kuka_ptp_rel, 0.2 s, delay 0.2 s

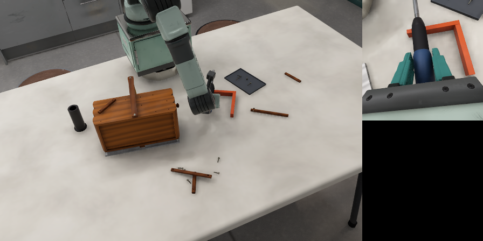R joints 7 68 12 93 16 64 21, 355 74 53, -64 41 -65, 54 84 0, 37. Camera 1240 -337 920, -67 22 -70, 39 92 -8

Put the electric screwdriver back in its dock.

PTP_REL {A1 0.24, A2 -3.25, A3 0.23, A4 1.55, A5 0.26, A6 1.58, A7 0.60}
GRIP(27.5)
